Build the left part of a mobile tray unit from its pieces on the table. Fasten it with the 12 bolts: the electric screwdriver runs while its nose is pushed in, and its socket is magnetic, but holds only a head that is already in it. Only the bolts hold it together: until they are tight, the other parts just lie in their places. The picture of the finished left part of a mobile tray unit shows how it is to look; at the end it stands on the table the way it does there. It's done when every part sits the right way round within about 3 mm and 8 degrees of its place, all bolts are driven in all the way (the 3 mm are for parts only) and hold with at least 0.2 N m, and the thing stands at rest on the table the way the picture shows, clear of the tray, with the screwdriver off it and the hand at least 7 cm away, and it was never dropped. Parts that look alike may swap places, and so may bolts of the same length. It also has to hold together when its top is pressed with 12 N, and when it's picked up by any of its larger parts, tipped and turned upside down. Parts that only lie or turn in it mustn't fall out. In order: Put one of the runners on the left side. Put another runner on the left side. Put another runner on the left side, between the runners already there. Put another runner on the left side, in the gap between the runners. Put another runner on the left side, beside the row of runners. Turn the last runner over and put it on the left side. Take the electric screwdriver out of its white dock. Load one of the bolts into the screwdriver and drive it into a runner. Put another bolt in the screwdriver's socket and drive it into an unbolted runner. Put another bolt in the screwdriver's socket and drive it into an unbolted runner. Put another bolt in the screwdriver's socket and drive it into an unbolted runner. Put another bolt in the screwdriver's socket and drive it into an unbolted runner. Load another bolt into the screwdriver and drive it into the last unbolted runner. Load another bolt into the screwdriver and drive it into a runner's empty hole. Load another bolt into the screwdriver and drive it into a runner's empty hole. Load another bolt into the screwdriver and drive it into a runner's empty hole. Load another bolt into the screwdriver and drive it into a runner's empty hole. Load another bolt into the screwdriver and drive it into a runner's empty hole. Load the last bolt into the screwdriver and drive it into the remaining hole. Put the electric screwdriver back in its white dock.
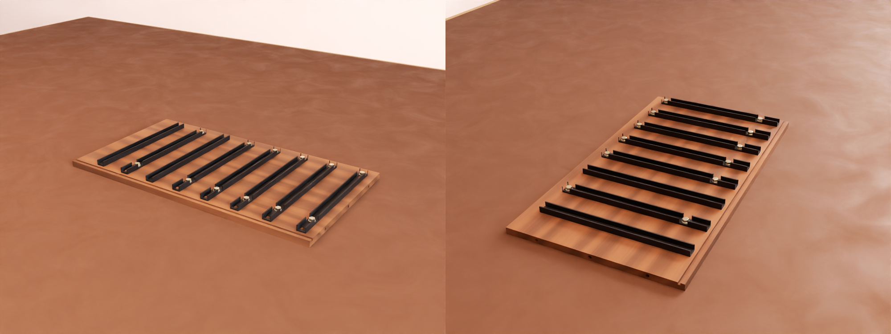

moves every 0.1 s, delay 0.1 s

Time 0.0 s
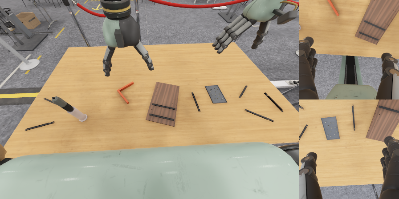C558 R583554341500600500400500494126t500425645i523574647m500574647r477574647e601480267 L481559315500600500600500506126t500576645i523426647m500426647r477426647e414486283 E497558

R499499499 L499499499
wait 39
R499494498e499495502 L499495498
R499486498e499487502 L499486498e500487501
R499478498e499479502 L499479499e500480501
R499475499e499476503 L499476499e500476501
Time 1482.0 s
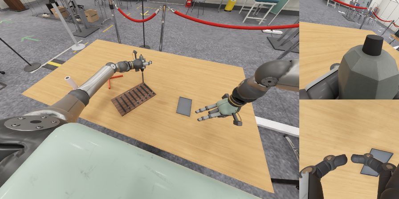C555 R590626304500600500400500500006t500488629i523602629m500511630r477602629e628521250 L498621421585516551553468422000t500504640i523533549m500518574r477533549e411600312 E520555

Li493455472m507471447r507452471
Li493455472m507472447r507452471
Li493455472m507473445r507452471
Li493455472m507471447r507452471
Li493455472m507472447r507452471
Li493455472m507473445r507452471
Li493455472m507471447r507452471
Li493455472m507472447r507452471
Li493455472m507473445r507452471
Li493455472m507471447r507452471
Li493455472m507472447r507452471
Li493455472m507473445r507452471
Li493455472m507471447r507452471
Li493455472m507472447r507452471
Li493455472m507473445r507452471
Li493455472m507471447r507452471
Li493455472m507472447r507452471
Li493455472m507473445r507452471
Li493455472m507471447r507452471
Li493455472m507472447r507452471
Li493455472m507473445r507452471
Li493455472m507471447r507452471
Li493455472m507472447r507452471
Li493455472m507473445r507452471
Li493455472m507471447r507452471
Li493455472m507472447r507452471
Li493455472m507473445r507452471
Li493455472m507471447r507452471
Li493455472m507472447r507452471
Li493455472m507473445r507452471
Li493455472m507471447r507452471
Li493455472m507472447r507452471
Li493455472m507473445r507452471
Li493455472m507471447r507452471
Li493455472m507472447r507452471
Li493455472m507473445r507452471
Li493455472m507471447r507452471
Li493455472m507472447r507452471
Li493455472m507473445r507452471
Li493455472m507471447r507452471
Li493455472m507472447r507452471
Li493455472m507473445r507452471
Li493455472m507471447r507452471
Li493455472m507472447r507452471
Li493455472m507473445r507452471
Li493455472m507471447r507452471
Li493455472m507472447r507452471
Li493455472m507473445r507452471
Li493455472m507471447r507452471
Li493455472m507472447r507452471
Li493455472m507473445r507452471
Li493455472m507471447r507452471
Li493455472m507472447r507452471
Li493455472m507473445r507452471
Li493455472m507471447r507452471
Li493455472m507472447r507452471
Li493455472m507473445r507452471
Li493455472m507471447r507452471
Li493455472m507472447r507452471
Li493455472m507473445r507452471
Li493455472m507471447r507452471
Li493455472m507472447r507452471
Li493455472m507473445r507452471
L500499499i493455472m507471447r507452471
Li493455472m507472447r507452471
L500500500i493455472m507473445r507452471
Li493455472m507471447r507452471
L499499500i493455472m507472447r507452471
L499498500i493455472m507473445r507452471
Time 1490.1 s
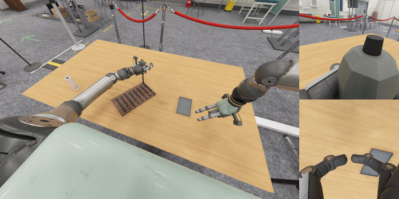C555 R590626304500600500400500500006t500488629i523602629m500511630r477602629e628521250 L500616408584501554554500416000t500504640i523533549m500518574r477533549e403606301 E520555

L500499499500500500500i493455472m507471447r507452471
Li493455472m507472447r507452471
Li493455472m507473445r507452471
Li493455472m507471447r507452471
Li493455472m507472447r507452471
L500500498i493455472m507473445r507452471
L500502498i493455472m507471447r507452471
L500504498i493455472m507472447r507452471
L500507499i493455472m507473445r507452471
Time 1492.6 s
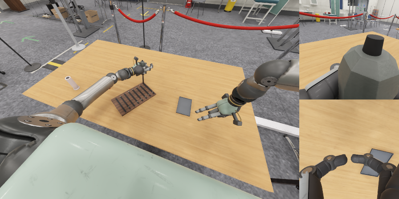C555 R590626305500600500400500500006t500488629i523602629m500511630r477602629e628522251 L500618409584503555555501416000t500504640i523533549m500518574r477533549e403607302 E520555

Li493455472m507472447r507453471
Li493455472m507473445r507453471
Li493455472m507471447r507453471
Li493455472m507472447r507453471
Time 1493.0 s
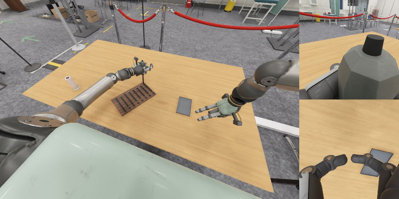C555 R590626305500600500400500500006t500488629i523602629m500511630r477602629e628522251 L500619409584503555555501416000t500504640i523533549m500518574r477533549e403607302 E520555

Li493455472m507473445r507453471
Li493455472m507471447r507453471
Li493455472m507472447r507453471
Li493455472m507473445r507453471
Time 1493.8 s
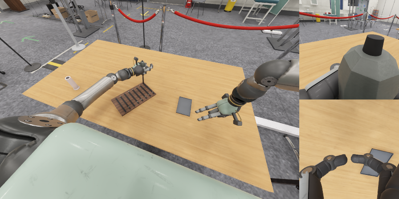C555 R590626305500600500400500500006t500488629i523602629m500511630r477602629e628521251 L500619409584503555555501416000t500504640i523533549m500518574r477533549e403607302 E520555

Li493455472m507472447r507453471
Li493455472m507473445r507453471
Li493455472m507471447r507453471
Li493455472m507472447r507453471
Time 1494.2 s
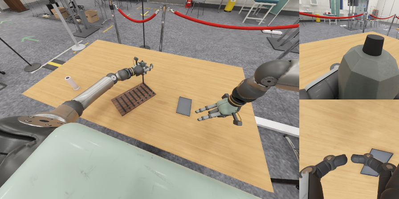C555 R590626305500600500400500500006t500488629i523602629m500511630r477602629e628521251 L500619409584503555555501416000t500504640i523533549m500518574r477533549e403607302 E520555

Li493455472m507473445r507453471
Li493455472m507471447r507453471
Li493455472m507472447r507453471
Li493455472m507473445r507453471
Li493455472m507471447r507453471
Li493455472m507472447r507453471
L499509498i493455472m507473445r507453471
L500505497501500499500i493455472m507471447r507453471
L501499494503500500500i493455472m507472447r507453471
L504497489507501502500i493455472m507473445r507453471
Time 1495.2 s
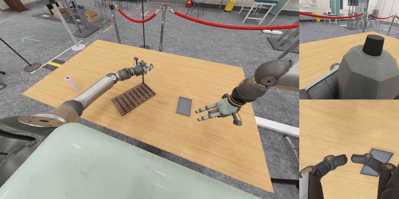C555 R590626305500600500400500500006t500488629i523602629m500511630r477602629e628521250 L501619408584503555555501416000t500504640i523533549m500518574r477533549e403607302 E520555

L507499484510501505500i493455472m507471447r507453471
L510502480513500507500i493455472m507472447r507453471e495502494
L512504478515500508500i493455472m507473445r507453471
L513507478515500510500i493455472m507471447r507453471
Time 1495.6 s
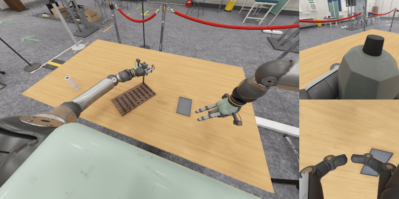C555 R590626304500600500400500500006t500488629i523602629m500511630r477602629e628521250 L504617403584502554553517417000t500504640i523533549m500518574r477533549e401607299 E520555

L513509479515500510500i493455472m507472447r507453471
L512509480515500509500i493455472m507473445r507453471
L511509482514500509500i493455472m507471447r507452471
L509508485512500507500i493455472m507472447r507452471
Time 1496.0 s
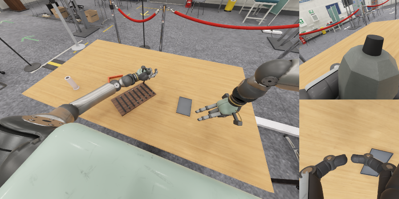C555 R590626305500600500400500500006t500488629i523602629m500511630r477602629e628521250 L510620394584502555549542424000t500505640i523533549m500518574r477533549e399608297 E520555

L506507489509500505500i493455472m507473446r507452471
L503503493506500503500i493455472m507471447r507452471
L502499495504500502500i493455472m507472447r507452471
L501496497503500501500i493455472m507473446r507452471
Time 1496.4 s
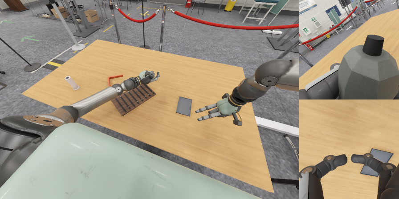C555 R590626305500600500400500500006t500488629i523602629m500511630r477602629e628521250 L513622389583502555544557430000t500505640i523533549m500518574r477533549e399609295 E520555

L500494497i493455472m507471447r507452471
Li493455472m507472447r507452471
Li493455472m507473446r507452471
L500498499i493455472m507471447r507452471
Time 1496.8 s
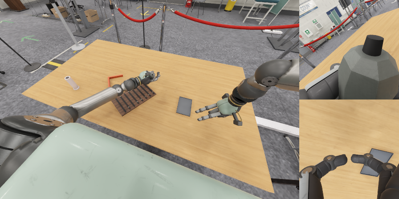C555 R590626304500600500400500500006t500488629i523602629m500511630r477602629e628521250 L513621388583501555544559432000t500505640i523533549m500518574r477533549e399608295 E520555

Li493455472m507472447r507452471
Li493455472m507473446r507452471
L500498499500500501500i493455472m507471447r507452471
Li493455472m507472447r507452471
Li493455472m507473446r507452471
Li493455472m507471447r507452471
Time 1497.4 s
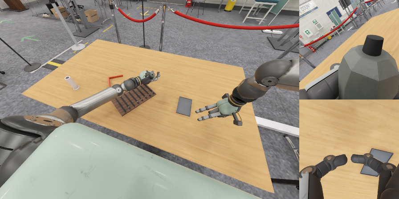C555 R590626304500600500400500500006t500488629i523602629m500511630r477602629e628521250 L513621388583501555544559432000t500505640i523533549m500518574r477533549e399608295 E520555

Li493455472m507472447r507452471
Li493455472m507473446r507452471
Li493455472m507471447r507452471
Li493455472m507472447r507452471
Li493455472m507473446r507452471
Li493455472m507471447r507452471
Li493455472m507472447r507452471
Li493455472m507473446r507452471
Li493455472m507471447r507452471
Li493455472m507472447r507452471
Li493455472m507473446r507452471
Li493455472m507471447r507452471
Li493455472m507472447r507452471
Li493455472m507473446r507452471
Li493455472m507471447r507452471
Li493455472m507472447r507452471
Li493455472m507473446r507452471
Li493455472m507471447r507452471
Li493455472m507472447r507452471
Li493455472m507473446r507452471
Li493455472m507471447r507452471
Li493455472m507472447r507452471
Li493455472m507473446r507452471
Li493455472m507471447r507452471
Li493455472m507472447r507452471
Li493455472m507473446r507452471
Li493455472m507471447r507452471
Li493455472m507472447r507452471
Li493455472m507473446r507452471
Li493455472m507471447r507452471
Li493455472m507472447r507452471
Li493455472m507473446r507452471
Li493455472m507471447r507452471
Li493455472m507472447r507452471
Li493455472m507473446r507452471
Li493455472m507471447r507452471
Li493455472m507472447r507452471
Li493455472m507473446r507452471
Li493455472m507471447r507452471
Li493455472m507472447r507452471
Li493455472m507473446r507452471
Li493455472m507471447r507452471
Li493455472m507472447r507452471
Li493455472m507473446r507452471
Li493455472m507471447r507452471
Li493455472m507472447r507452471
Li493455472m507473446r507452471
Li493455472m507471447r507452471
Li493455472m507472447r507452471
Li493455472m507473446r507452471
Li493455472m507471447r507452471
Li493455472m507472447r507452471
Li493455472m507473446r507452471
Li493455472m507471447r507452471
Li493455472m507472447r507452471
Li493455472m507473446r507452471
Li493455472m507471447r507452471
Li493455472m507472447r507452471
Li493455472m507473446r507452471
Li493455472m507471447r507452471
Li493455472m507472447r507452471
Li493455472m507473446r507452471
Li493455472m507471447r507452471
Li493455472m507472447r507452471
Li493455472m507473446r507452471
Li493455472m507471447r507452471
Li493455472m507472447r507452471
Li493455472m507473446r507452471
Li493455472m507471447r507452471
Li493455472m507472447r507452471
Li493455472m507473446r507452471
Li493455472m507471447r507452471
Li493455472m507472447r507452471
Li493455472m507473446r507452471
Li493455472m507471447r507452471
Li493455472m507472447r507452471
Li493455472m507473446r507452471
Li493455472m507471447r507452471
Li493455472m507472447r507452471
Li493455472m507473446r507452471
Li493455472m507471447r507452471
Li493455472m507472447r507452471
Li493455472m507473446r507452471
Li493455472m507471447r507452471
Li493455472m507472447r507452471
Li493455472m507473446r507452471
Li493455472m507471447r507452471
Li493455472m507472447r507452471
Li493455472m507473446r507452471
Li493455472m507471447r507452471
Li493455472m507472447r507452471
Li493455472m507473446r507452471
Li493455472m507471447r507452471
Li493455472m507472447r507452471
Li493455472m507473446r507452471
Li493455472m507471447r507452471
Li493455472m507472447r507452471
Li493455472m507473446r507452471
Li493455472m507471447r507452471
Li493455472m507472447r507452471
Li493455472m507473446r507452471
Li493455472m507471447r507452471
Li493455472m507472447r507452471
Li493455472m507473446r507452471
Li493455472m507471447r507452471
Li493455472m507472447r507452471
L500498499i493455472m507473446r507452471
L500491499i493455472m507471447r507452471
L500481499i493455472m507472447r507452471e496492506
L499476499i493455472m507473446r507452471
L499476498i493455472m507471447r507452471
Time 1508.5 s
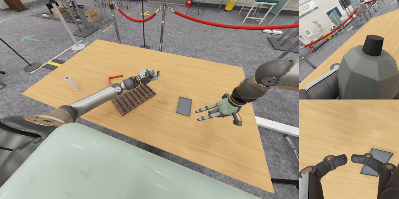C555 R590626304500600500400500500006t500488629i523602629m500511630r477602629e628521250 L513618388583501555544559432000t500505640i523533549m500518574r477533549e398607295 E520555

L499484498i493455472m507472447r507452471
L500493499i493455472m507473446r507452471
Li493455472m507471447r507452471
Li493455472m507472447r507452471
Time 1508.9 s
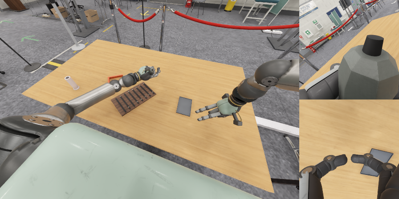C555 R590626304500600500400500500006t500488629i523602629m500511630r477602629e628521250 L513611388583501555544559432000t500505640i523533549m500518574r477533549e396605297 E520555

Li493455472m507473446r507452471
Li493455472m507471447r507452471
Li493455472m507472447r507452471
Li493455472m507473446r507452471 B499505500
Li493455472m507471447r507452471 B497514500
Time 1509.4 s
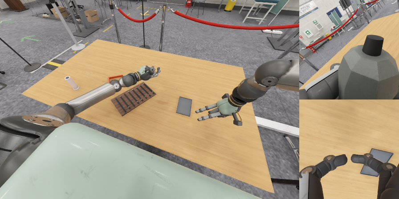C555 R589626304500600500400500500006t500488629i523602629m500511630r477602629e628521250 L513611388583501555544559432000t500505640i523533549m500518574r477533549e396605297 E520555

Li493455472m507472447r507452471 B495526500
Li493455472m507473446r507452471 B492537500
Li493455472m507471447r507452471 B490546500
Li493455472m507472447r507452471 B489554500
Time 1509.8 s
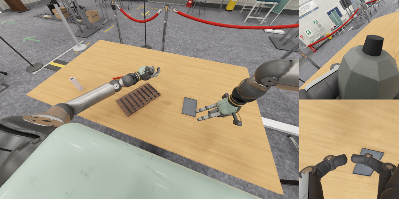C555 R589626304499600500400499500006t500488629i523602629m500511630r477602629e630521250 L512611388583501555544559432000t500505640i523533549m500518574r477533549e398605296 E520555

Li493455472m507473446r507452471 B488561499
Li493455472m507471447r507452471 B487564499
Li493455472m507472447r507452471 B487565500
Li493455472m507473446r507452471 B487563500
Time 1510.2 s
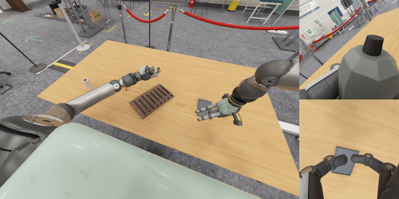C555 R589626304500600500400500500006t500488629i523602629m500511630r477602629e632521249 L513611388583501555544559432000t500505640i523533549m500518574r477533549e400605296 E520555

Li493455472m507471447r507452471 B488558500
Li493455472m507472447r507452471 B489553500
Li493455472m507473446r507452471 B490546500
Li493455472m507471447r507452471 B492537500
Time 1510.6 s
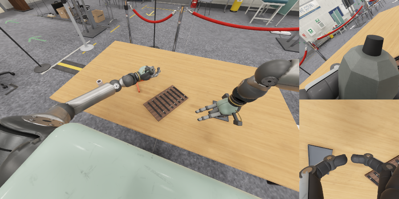C555 R590626304500600500400500500006t500488629i523602629m500511630r477602629e631521249 L513611388583501555544559432000t500505640i523533549m500518574r477533549e400605296 E520555

Li493455472m507472447r507452471 B494526500
L502498498i493455472m507473446r507452471 B497514500
Li493455472m507471447r507452471
Li493455472m507472447r507452471
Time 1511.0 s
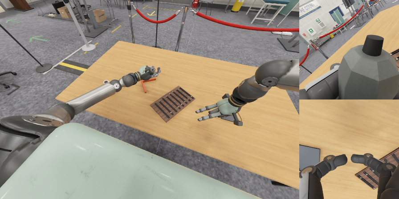C555 R590626304500600500400500500006t500488629i523602629m500511630r477602629e630521249 L514611388584501555544559432000t500505640i523533549m500518574r477533549e398605296 E520555

Li493455472m507473446r507452471
Li493455472m507471447r507452471
Li493455472m507472447r507452471
Li493455472m507473446r507452471
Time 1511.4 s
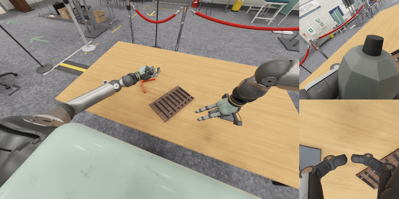C555 R589626304500600500400500500006t500488629i523602629m500511630r477602629e628521250 L513611388583501555544559432000t500505640i523533549m500518574r477533549e396605296 E520555

Li493455472m507471447r507452471
Li493455472m507472447r507452471
Li493455472m507473446r507452471
Li493455472m507471447r507452471
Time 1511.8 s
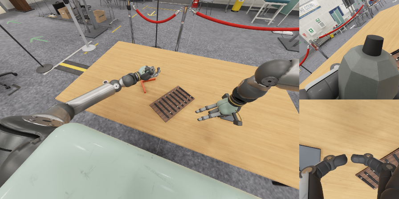C555 R590626304500600500400500500006t500488629i523602629m500511630r477602629e628521250 L513611388583501555544559432000t500505640i523533549m500518574r477533549e396605296 E520555

Li493455472m507472447r507452471
Li493455472m507473446r507452471
Li493455472m507471447r507452471
Li493455472m507472447r507452471
Li493455472m507473446r507452471
Li493455472m507471447r507452471
Li493455472m507472447r507452471
Li493455472m507473446r507452471
Li493455472m507471447r507452471
Li493455472m507472447r507452471
Li493455472m507473446r507452471
Li493455472m507471447r507452471
Li493455472m507472447r507452471
Li493455472m507473446r507452471
Li493455472m507471447r507452471
Li493455472m507472447r507452471
Li493455472m507473446r507452471
Li493455472m507471447r507452471
Li493455472m507472447r507452471
Li493455472m507473446r507452471
Li493455472m507471447r507452471
Li493455472m507472447r507452471
Li493455472m507473446r507452471
Li493455472m507471447r507452471
Li493455472m507472447r507452471
Li493455472m507473446r507452471
Li493455472m507471447r507452471
Li493455472m507472447r507452471
Li493455472m507473446r507452471
Li493455472m507471447r507452471
Li493455472m507472447r507452471
Li493455472m507473446r507452471
Li493455472m507471447r507452471
Li493455472m507472447r507452471
Li493455472m507473446r507452471
R501499498 L500498499i493455472m507471447r507452471
R505498496 L498493499i493455472m507472447r507452471
R512497492 L496486499499499500500i493455472m507473446r507452471
R521496485 L488479499498497498500i493455472m507471447r507452471
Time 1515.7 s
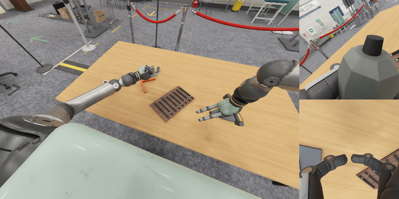C555 R591625303500600500400500500006t500488629i523602629m500511630r477602629e629521249 L512610388583501555544559432000t500505640i523533549m500518574r477533549e396604296 E520555

R531495480 L479473499496496496500i493455472m507472447r507452471
R539497477 L466468500495493495500i493455472m507473446r507452471
R544500474e514507462 L456466501494491493500i493455472m507471447r507452471
R541502476500499499500 L450469500493491492500i493455472m507472447r507452471
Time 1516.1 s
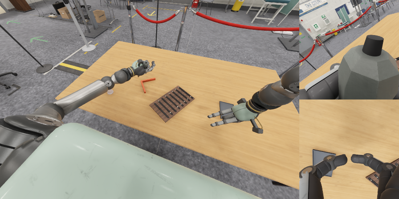C555 R605624295499600500400499500006t500488629i523602629m500511630r477602629e635523236 L501598389578499562554551433000t500505640i523533549m500518574r477533549e389600293 E520555

R535503479 L444472500492490491500i493455472m507473446r507452471e466467481
R524503485 L443475500492489491500i493455472m507471447r507452471
R515502490 L445478501493489491500i493455472m507472447r507452471
R507501494 L457484501494492493500i493455472m507473446r507452471e479461488
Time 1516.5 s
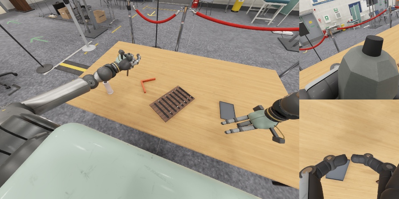C555 R619626288500600500400500499006t500488629i523602629m500511630r477602629e639527223 L476586390568497574570535437000t500505640i523533549m500518574r477533549e374586285 E520555

L470490501496495496500i493455472m507471447r507452471e486463497
L476493501497495497500i493455472m507472447r507452471e490465500
L477494500497495496500i493455472m507473446r507452471
L478493499497496496500i493455472m507471447r507452471e494488491
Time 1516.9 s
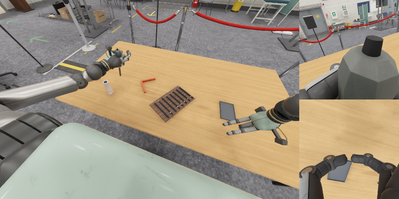C555 R620626287500600500400500499006t500488629i523602629m500511630r477602629e640528221 L463583390561497579577526441000t500505640i523533549m500518574r477533549e366569282 E520555

L472493499496495496500i493455472m507472447r507452471
R500499499 L459491499495492494500i493455472m507473446r507452471
L448490499494491493500i493455472m507471447r507452471
L444494498493490492500i493455472m507472447r507452471e499523460
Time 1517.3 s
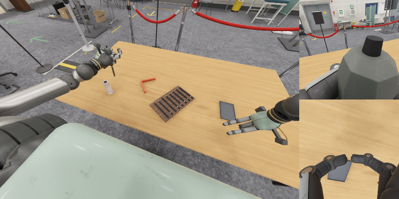C555 R620626287500600500400500499006t500488629i523602629m500511630r477602629e640528221 L448580390553497585584515448000t500505640i523533549m500518574r477533549e364571271 E520555

L447499498493491492500i493455472m507473446r507452471
L459505498494493494500i493455472m507471447r507452471e505520475
L472509498496495496500i493455472m507472447r507452471
L486512499498497498500i493455472m507473446r507452471
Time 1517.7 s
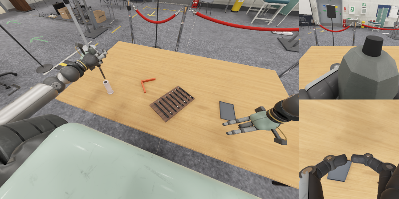C555 R620626287500600500400500499006t500488629i523602629m500511630r477602629e640528222 L428581390543499590590502457000t500505640i523533549m500518574r477533549e365582256 E520555

L495513499i493455472m507471447r507452471
L499510499499499500500i493455472m507472447r507452471
L500507499i493455472m507473446r507452471
L500502498i493455472m507471447r507452471
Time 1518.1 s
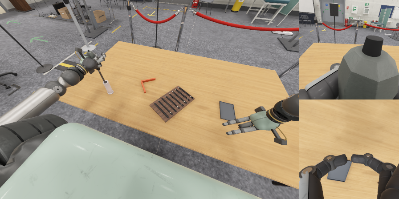C555 R620626287500600500400500499006t500488629i523602629m500511630r477602629e640528222 L425587390541500591591500459000t500505640i523533549m500518574r477533549e366586253 E520555

Li493455472m507472447r507452471
Li493455472m507473446r507452471
Li493455472m507471447r507452471
Li493455472m507472447r507452471
Li493455472m507473446r507452471
Li493455472m507471447r507452471
Li493455472m507472447r507452471
Li493455472m507473446r507452471
Li493455472m507471447r507452471
Li493455472m507472447r507452471
Li493455472m507473446r507452471
Li493455472m507471447r507452471
Li493455472m507472447r507452471
Li493455472m507473446r507452471
Li493455472m507471447r507452471
Li493455472m507472447r507452471
Li493455472m507473446r507452471
Li493455472m507471447r507452471
Li493455472m507472447r507452471
Li493455472m507473446r507452471
Li493455472m507471447r507452471
Li493455472m507472447r507452471
Li493455472m507473446r507452471
Li493455472m507471447r507452471
Li493455472m507472447r507452471
Li493455472m507473446r507452471
Li493455472m507471447r507452471
Li493455472m507472447r507452471
L500499500i493455472m507473446r507452471
Li493455472m507471447r507452471
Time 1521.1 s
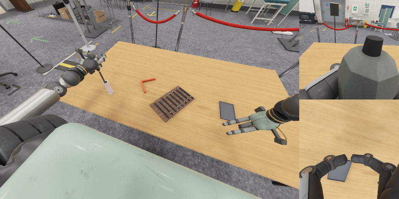C555 R620626287500600500400500499006t500488629i523602629m500511630r477602629e640528222 L425587390541500591591500459000t500505640i523533549m500518574r477533549e366586253 E520555

L501500501i493455472m507472447r507452471
L501502502i493455472m507473446r507452471
L501505501i493455472m507471447r507452471
L501508500i493455472m507472447r507452471
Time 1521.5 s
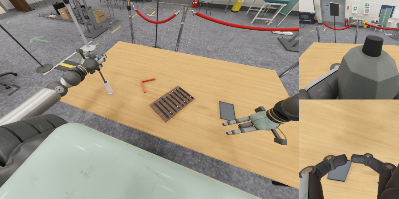C555 R620626287500600500400500499006t500488629i523602629m500511630r477602629e640528222 L425588391541500591591500459000t500505640i523533549m500518574r477533549e366586254 E520555

L500511500i493455472m507473446r507452471
L500514499i493455472m507471447r507452471
L500517499i493455472m507472447r507452471
L501520499i493455472m507473446r507452471e502504503
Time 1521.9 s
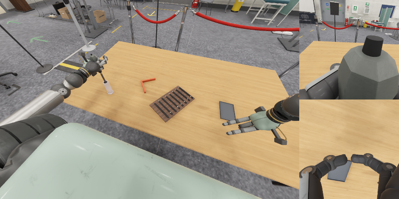C555 R620626287500600500400500499006t500488629i523602629m500511630r477602629e640528222 L425594392541500591591500459000t500505640i523533549m500518574r477533549e367588255 E520555

L500523499i493455472m507471447r507452471
L501524499i493455472m507472447r507452471
L500524499i493455472m507473446r507452471
L500523498i493455472m507471447r507452471
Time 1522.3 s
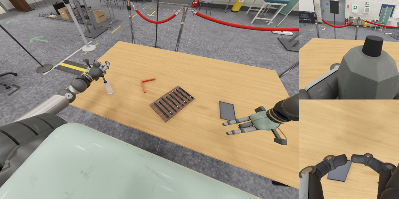C555 R620626287500600500400500499006t500488629i523602629m500511630r477602629e640528221 L425604392541500591591500459000t500505640i523533549m500518574r477533549e369591255 E520555

L499517498i493455472m507472447r507452471e503504503
L500511499i493455472m507473446r507452471
L500506499i493455472m507471447r507452471
Li493455472m507472447r507452471
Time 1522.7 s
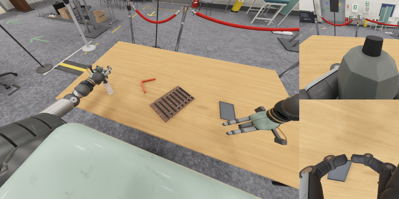C555 R620626287500600500400500499006t500488629i523602629m500511630r477602629e640528221 L425612392541500591591500459000t500505640i523533549m500518574r477533549e371594255 E520555

Li493455472m507473446r507452471
Li493455472m507471447r507452471
Li493455472m507472447r507452471
Li493455472m507473446r507452471
Li493455472m507471447r507452471
Li493455472m507472447r507452471
Li493455472m507473446r507452471
Li493455472m507471447r507452471
Li493455472m507472447r507452471
Li493455472m507473446r507452471
Li493455472m507471447r507452471
Li493455472m507472447r507452471
Li493455472m507473446r507452471
L500499499i493455472m507471447r507452471
L501500499499501500500i493455472m507472447r507452471
L501502499i493455472m507473446r507452471
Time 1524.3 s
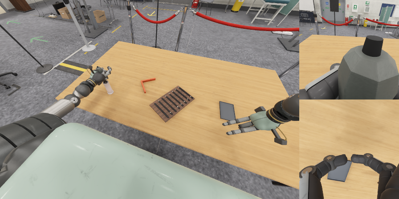C555 R620626287500600500400500499006t500488629i523602629m500511630r477602629e640528222 L425613392541500591591500459000t500505640i523533549m500518574r477533549e371595255 E520555

L500503499i493455472m507471447r507452471
L500503499i493455472m507472447r507452471
L500502498499500501500i493455472m507473446r507452471
L500503498i493455472m507471447r507452471
